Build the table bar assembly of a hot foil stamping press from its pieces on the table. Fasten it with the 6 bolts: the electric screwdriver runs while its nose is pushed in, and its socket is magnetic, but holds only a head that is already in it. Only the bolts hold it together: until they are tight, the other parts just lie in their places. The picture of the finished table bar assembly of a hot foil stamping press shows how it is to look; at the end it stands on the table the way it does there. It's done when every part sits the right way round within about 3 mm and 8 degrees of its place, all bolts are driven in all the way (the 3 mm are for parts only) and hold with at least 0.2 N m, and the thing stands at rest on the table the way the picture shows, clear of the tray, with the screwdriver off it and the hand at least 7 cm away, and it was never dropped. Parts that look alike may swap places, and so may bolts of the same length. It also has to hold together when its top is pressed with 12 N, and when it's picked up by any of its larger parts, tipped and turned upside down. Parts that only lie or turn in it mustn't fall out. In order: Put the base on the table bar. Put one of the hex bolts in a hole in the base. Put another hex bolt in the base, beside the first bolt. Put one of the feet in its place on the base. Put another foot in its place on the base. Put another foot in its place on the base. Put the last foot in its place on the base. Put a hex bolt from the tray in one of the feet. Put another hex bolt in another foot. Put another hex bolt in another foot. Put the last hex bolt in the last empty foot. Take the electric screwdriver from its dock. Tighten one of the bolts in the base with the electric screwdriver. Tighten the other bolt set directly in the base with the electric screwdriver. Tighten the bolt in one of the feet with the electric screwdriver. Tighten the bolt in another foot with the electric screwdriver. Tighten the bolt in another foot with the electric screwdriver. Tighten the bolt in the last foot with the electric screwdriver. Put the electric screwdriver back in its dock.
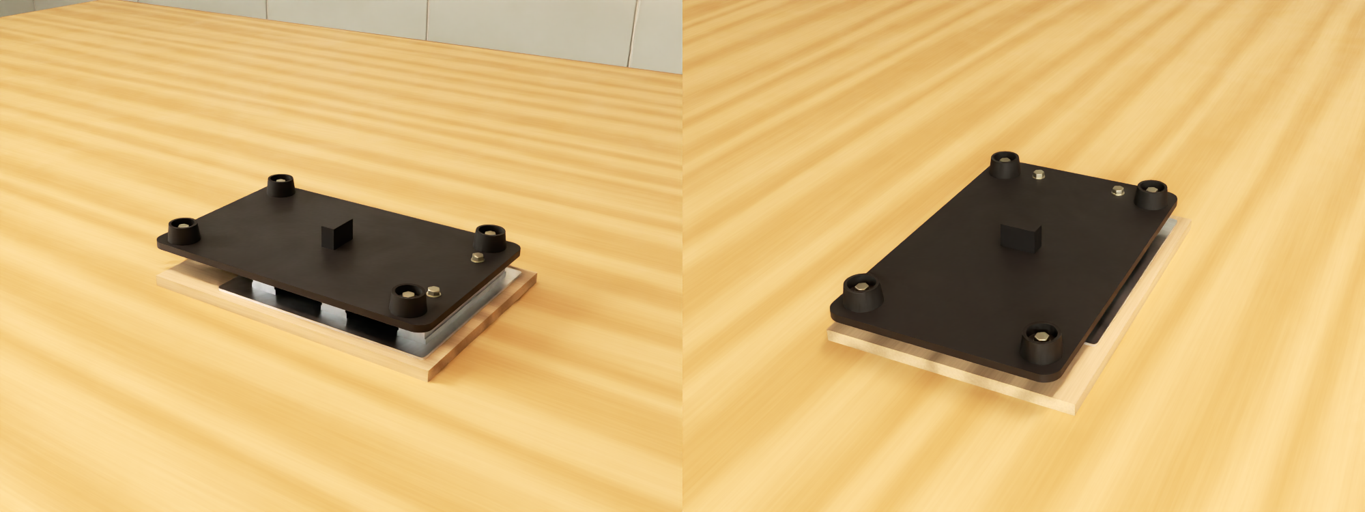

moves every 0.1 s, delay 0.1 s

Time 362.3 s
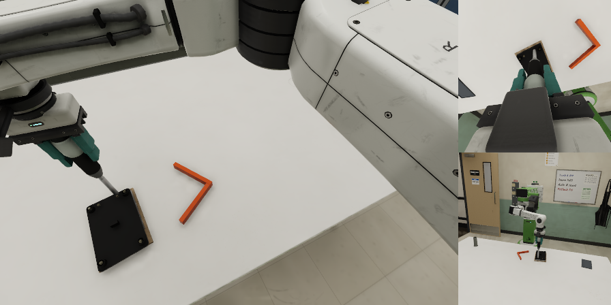C552 R430582309499600501595500530038e516516307 E475552

R499501499
R500501499
hold
R500500500
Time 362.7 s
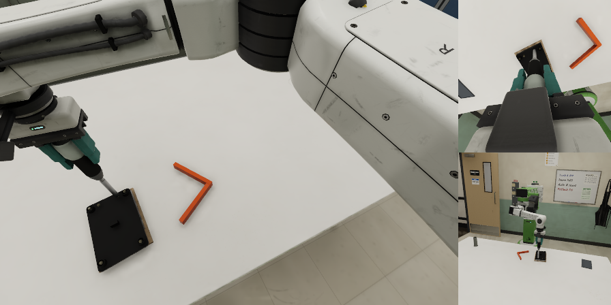C552 R430583308499600500595500530038e516517307 E475552

R500501500
hold
R501502500
R501503500
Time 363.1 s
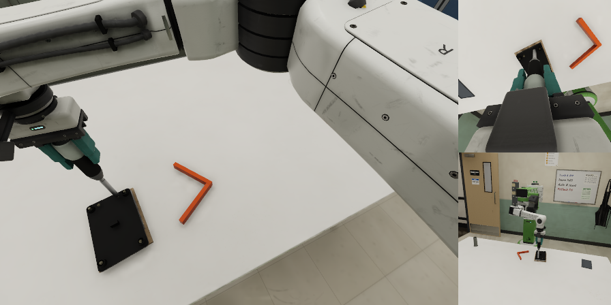C552 R430583308499600501595500530038e516517307 E475552

R501504500
hold
R500504500
R500505500
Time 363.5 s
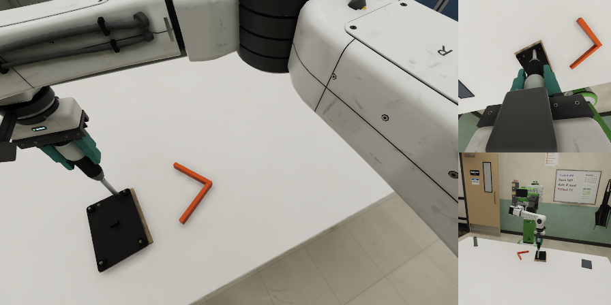C552 R430584308499600500595500530038e516517308 E475552

R500505500
R500505500
hold
hold
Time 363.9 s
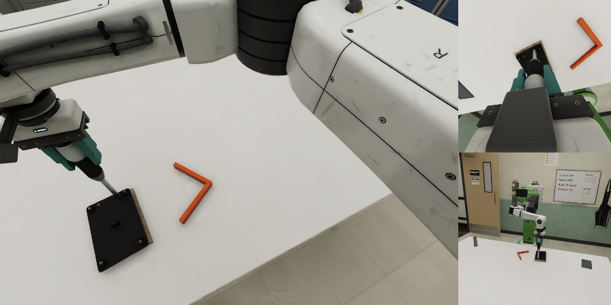C552 R430585308500600500595500530038e516518307 E475552

hold
R500504500
hold
hold
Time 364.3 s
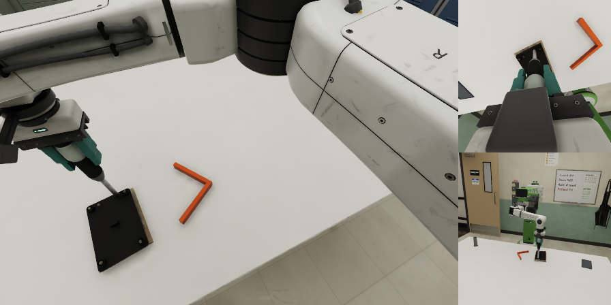C552 R430585308500600500595500530038e516518307 E475552

hold
R500504500
hold
hold
